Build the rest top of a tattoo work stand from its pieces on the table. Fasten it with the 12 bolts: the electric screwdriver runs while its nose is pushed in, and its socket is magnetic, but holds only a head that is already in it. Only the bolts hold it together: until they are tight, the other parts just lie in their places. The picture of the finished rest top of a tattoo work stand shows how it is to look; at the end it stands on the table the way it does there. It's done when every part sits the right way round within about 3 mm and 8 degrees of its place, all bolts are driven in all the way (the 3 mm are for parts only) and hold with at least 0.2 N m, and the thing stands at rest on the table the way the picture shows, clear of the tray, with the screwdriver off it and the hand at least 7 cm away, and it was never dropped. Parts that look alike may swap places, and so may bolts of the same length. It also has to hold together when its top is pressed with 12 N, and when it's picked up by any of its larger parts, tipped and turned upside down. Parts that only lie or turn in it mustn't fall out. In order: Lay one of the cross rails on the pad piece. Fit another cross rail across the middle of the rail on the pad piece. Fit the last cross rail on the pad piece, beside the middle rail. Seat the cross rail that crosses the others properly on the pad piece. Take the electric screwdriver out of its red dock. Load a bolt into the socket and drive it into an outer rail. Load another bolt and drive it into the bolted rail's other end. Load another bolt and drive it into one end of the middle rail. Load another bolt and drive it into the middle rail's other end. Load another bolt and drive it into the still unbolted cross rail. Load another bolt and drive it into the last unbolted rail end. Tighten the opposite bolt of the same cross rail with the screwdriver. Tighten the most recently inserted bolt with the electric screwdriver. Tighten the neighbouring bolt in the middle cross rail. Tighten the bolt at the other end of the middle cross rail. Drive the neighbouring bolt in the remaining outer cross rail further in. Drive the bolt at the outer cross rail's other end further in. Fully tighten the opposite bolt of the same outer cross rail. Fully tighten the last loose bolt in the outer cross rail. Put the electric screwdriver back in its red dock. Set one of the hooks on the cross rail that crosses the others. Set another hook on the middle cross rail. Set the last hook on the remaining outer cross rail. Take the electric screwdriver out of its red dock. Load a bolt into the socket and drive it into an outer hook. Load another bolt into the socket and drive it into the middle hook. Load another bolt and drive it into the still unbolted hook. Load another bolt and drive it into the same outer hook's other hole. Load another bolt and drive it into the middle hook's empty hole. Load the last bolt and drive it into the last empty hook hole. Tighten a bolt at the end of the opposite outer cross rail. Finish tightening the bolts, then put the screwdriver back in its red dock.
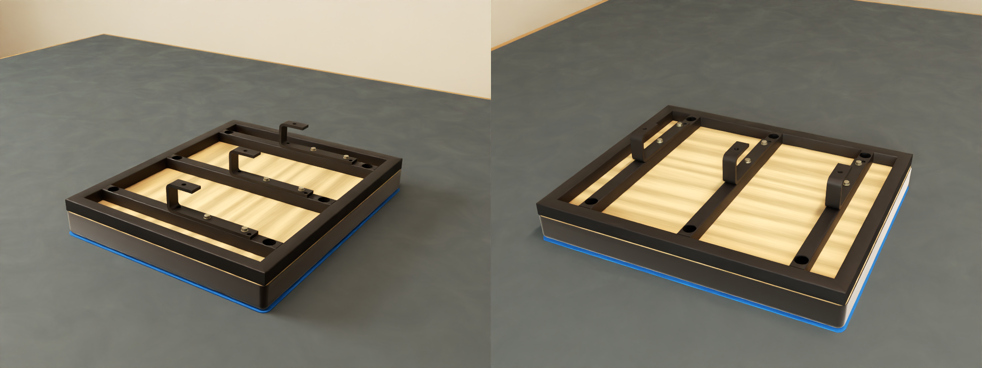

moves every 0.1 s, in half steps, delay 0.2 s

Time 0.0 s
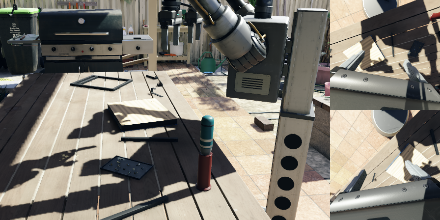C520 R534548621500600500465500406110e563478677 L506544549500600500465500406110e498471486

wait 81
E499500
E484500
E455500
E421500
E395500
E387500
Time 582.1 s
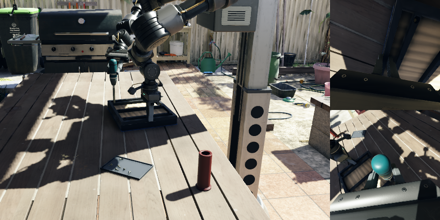C520 R439586616484563424402500520036e469512720 L486625568500600500465500594013e489526514

R500508500
R500488500
R500486500
hold
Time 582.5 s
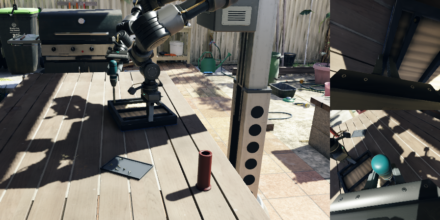C520 R439587616485563424402500519036e469513720 L486625568500600500465500594013e489526514

hold
hold
hold
hold
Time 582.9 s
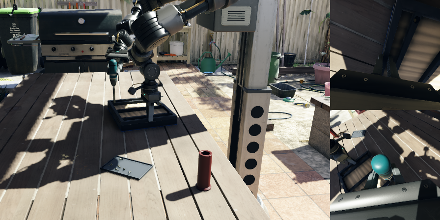C520 R439586616485563424402500520036e469512720 L486625568500600500465500594013e489526514

hold
hold
R500512502
R500524502
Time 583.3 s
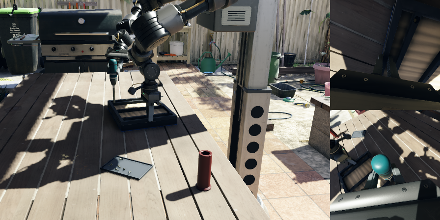C520 R439586616484563424402500520036e469512721 L486625568500600500465500594013e489526514

R500510502
R500488500500502502500e496488500
R500486500
R500490500
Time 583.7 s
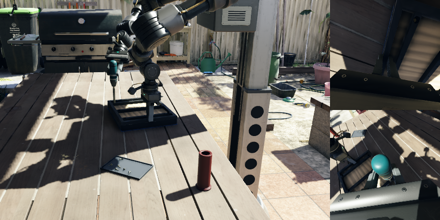C520 R439587616485563424402500519036e469513720 L486625568500600500465500594013e489526514

hold
hold
hold
hold
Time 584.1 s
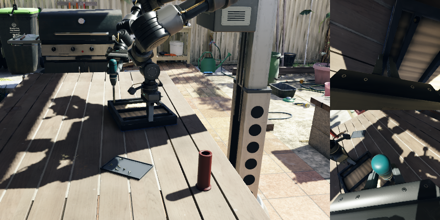C520 R439586616484563424402499520036e469511721 L486625568500600500465500594013e489526514

hold
hold
R502510500
R502524500
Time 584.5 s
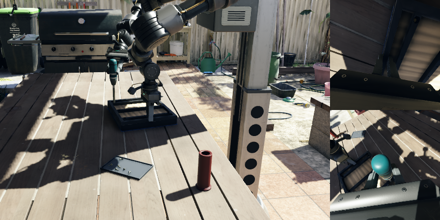C520 R439586616484563424402499520036e469511721 L486625568500600500465500594013e489526514

R500516502
R500492502
R498484502
hold
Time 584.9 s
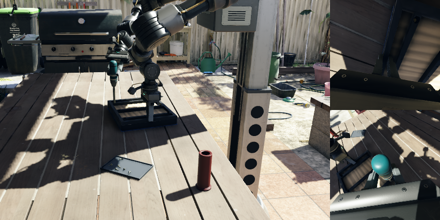C520 R439587616485563424402499519036e469512720 L486625568500600500465500594013e489526514

hold
hold
hold
hold
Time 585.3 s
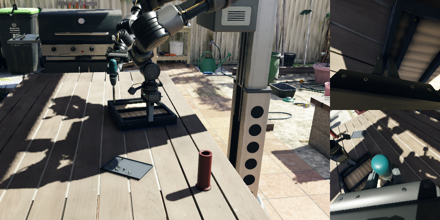C520 R439586616484563424402499520036e469511721 L486625568500600500465500594013e489526514

hold
hold
R502510500
R502524500
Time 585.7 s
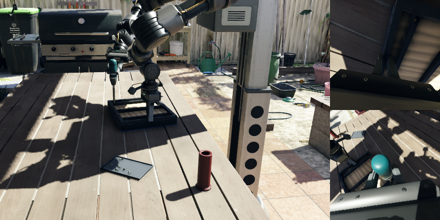C520 R439586616484563424402500520036e469512721 L486625568500600500465500594013e489526514

R500516500
R500492502
R498486502
R498490502
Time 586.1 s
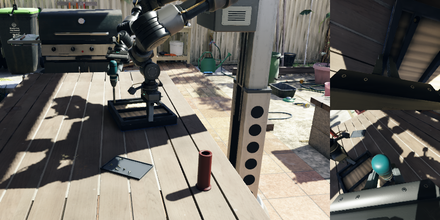C520 R439587616484563424402499520036e469512720 L486625568500600500465500594013e489526514

hold
hold
hold
hold
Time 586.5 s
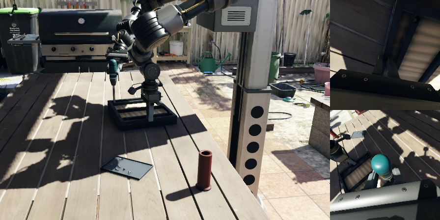C520 R439586616484563424402500520036e469512721 L486625568500600500465500594013e489526514

hold
hold
R502510502
R502526502
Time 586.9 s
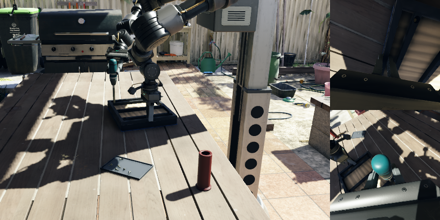C520 R439586616484563424402500520036e469512721 L486625568500600500465500594013e489526514

R500516502
R500492502
R500484502
hold
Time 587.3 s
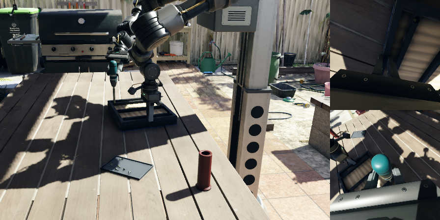C520 R439587616485562423402500520036e469513721 L486625568500600500465500594013e489526514

hold
hold
hold
hold
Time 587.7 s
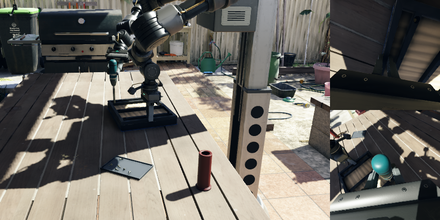C520 R439586616484563424402500520036e469512721 L486625568500600500465500594013e489526514

hold
R500498502
hold
hold
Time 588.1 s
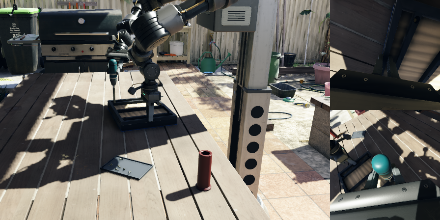C520 R439586616484563424402500520036e469512721 L486625568500600500465500594013e489526514

hold
hold
hold
hold
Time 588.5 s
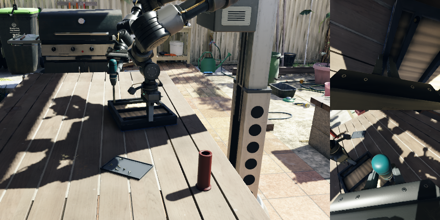C520 R439586616484563424402499520036e469512721 L486625568500600500465500594013e489526514

hold
R502500502
R502512500
R502528500
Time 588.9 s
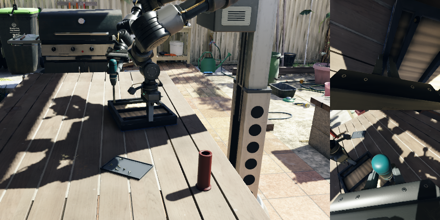C520 R439586616484563424402499520036e469512721 L486625568500600500465500594013e489526514

R500516502
R500490502
R500486502
hold
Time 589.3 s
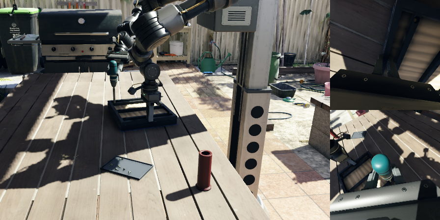C520 R439587616484562423402499520036e470513721 L486625568500600500465500594013e489526514

R500492500500500500500
hold
hold
hold
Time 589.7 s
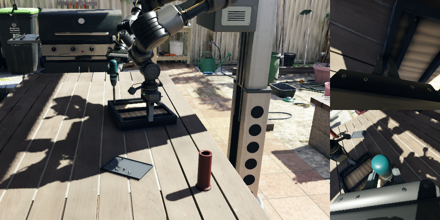C520 R439586616484563424402499520036e469512721 L486625568500600500465500594013e489526514

hold
R500498502
R500512502
R500526500
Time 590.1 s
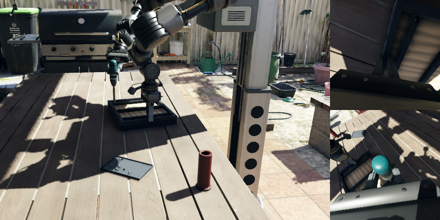C520 R439586616484563424402500520036e469512721 L486625568500600500465500594013e489526514

R502518500
R502496504
R502490504e496484502
hold
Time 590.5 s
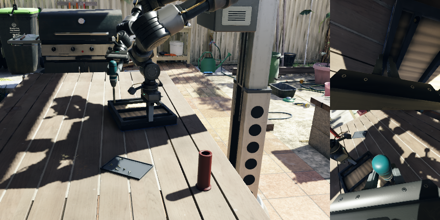C520 R439587615485562423402500519036e469513720 L486625568500600500465500594013e489526514

hold
hold
hold
hold
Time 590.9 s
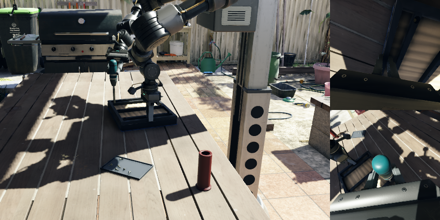C520 R439586616484563424402500520037e469512720 L486625568500600500465500594013e489526514

hold
hold
R500512502
R500526502
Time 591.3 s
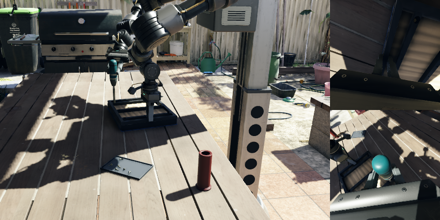C520 R439586616484563424402500520037e469511720 L486625568500600500465500594013e489526514

R502516502
R500494502
R500488502
R500492502
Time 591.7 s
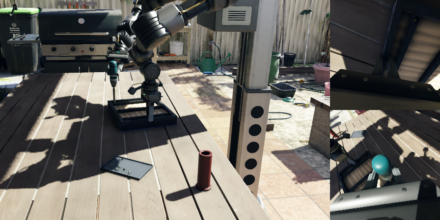C520 R439587616484562424402499520037e469512720 L486625568500600500465500594013e489526514

hold
hold
hold
hold
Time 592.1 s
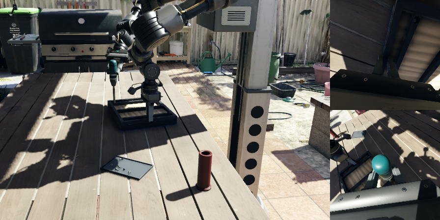C520 R439586616484563424402500520037e469512721 L486625568500600500465500594013e489526514

hold
hold
R500492502
R500486502
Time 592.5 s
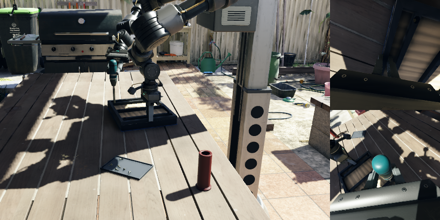C520 R439586616484563424402500520037e469512721 L486625568500600500465500594013e489526514

R500486502
hold
hold
hold
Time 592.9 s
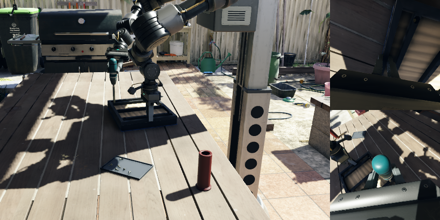C520 R439585616484563424402499520037e469511721 L486625568500600500465500594013e489526514

hold
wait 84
R502500500
R502504500
R502508500
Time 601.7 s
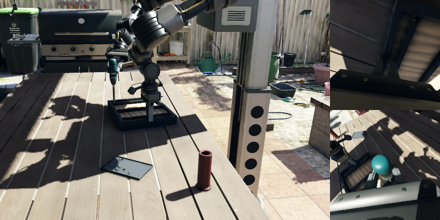C520 R439585616484563424402500520037e469511721 L486625568500600500465500594013e489526514

R502508500
hold
hold
hold
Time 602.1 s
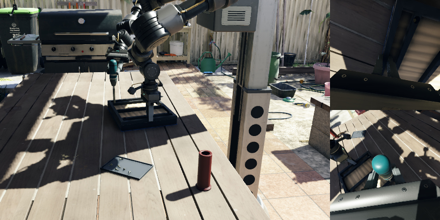C520 R439586616484563424402500520037e469512720 L486625568500600500465500594013e489526514

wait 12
R500498500500498500500
R502496500500490500500
R502492500500486500500
hold
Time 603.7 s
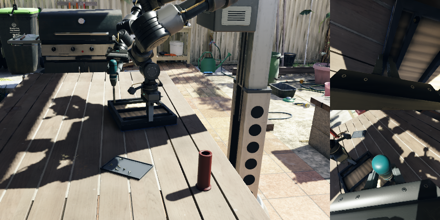C520 R439586616486563423402500518037e469512720 L486625568500600500465500594013e489526514

hold
hold
hold
hold
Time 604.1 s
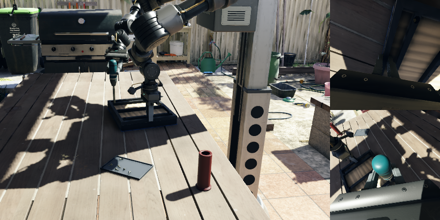C520 R439586615489563423401500514037e468511720 L486625568500600500465500594013e489526514

R502498502
R502514502
R502516502
R502500500500502500500
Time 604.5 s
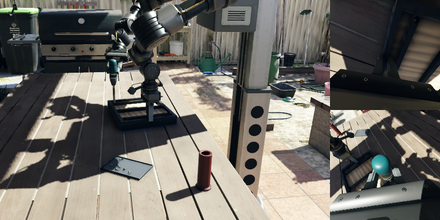C520 R439586616489563423401500514037e468511720 L486625568500600500465500594013e489526514

R502490500
R502490500500502500500
R500492500500502500500
hold
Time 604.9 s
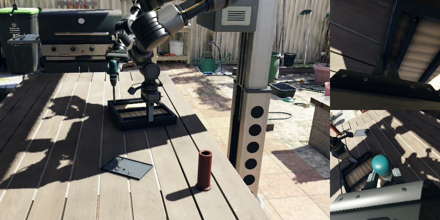C520 R439586615488563423401500515037e468511720 L486625568500600500465500594013e489526514

hold
hold
hold
hold
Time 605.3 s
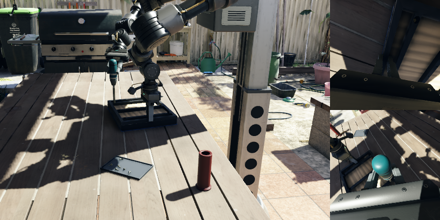C520 R439586615488563423401499515037e468511720 L486625568500600500465500594013e489526514

R502500502
R502512502
R502516502500502500500
R500502500
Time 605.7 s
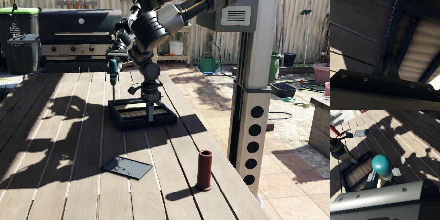C520 R439586615488563423401500515037e469511720 L486625568500600500465500594013e489526514

R500490500
R500500500500500500500 L500500500
hold
R502502502
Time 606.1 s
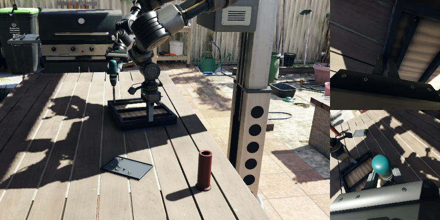C520 R439586615487563424401500516037e469511720 L486625568500600500465500594013e489526514

hold
hold
hold
R500498500500496500500
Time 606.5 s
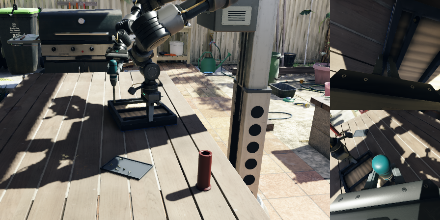C520 R439586616487563423401499516037e469512720 L486625568500600500465500594013e489526514

R500494500500494500500
R500492500
R500492500500498500500
hold
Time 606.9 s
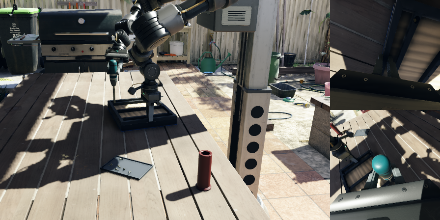C520 R439586616489563423401500513037e469511720 L486625568500600500465500594013e489526514

hold
hold
hold
hold
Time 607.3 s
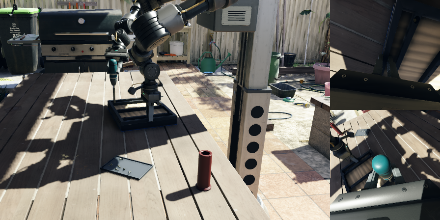C520 R439586616490563423401500513037e468511720 L486625568500600500465500594013e489526514

hold
L500498500
L500496500
hold
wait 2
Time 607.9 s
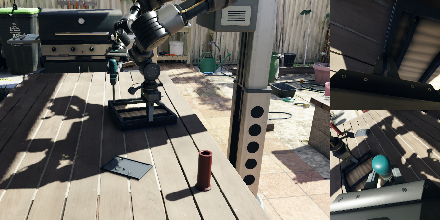C520 R439586616490563423401500513037e468511720 L486625568500600500465500594013e489526514

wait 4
R502500500
R502508500
R502518500
R502506500500502500500
R502492500
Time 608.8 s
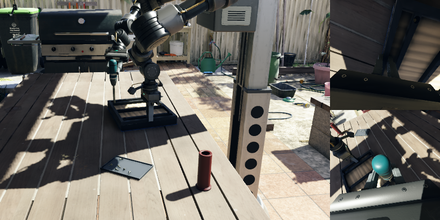C520 R439587615490563423401500513037e468511719 L486625568500600500465500594013e489526514

R500500500500500500500 L500500500
hold
hold
hold
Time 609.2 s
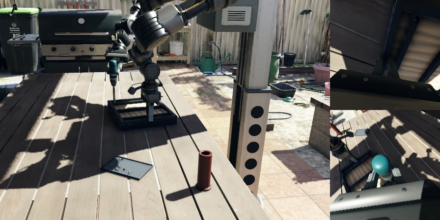C520 R439586615490563423401500513037e468511719 L486625568500600500465500594013e489526514

hold
hold
R500498500
R500486500
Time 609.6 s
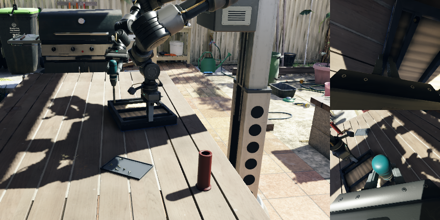C520 R439586615490563423401500513037e468511719 L486625568500600500465500594013e489526514

R500480500
hold
hold
hold
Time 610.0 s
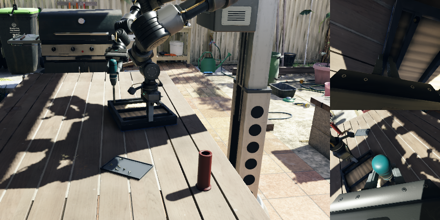C520 R439584615490563423401500513037e468510720 L486625568500600500465500594013e489526514

hold
hold
hold
hold
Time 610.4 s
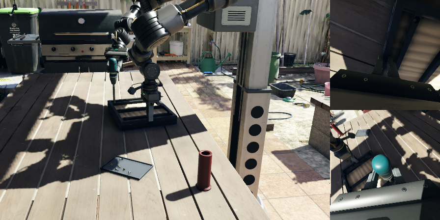C520 R439584615490563423401500513037e468510720 L486625568500600500465500594013e489526514

hold
hold
hold
hold
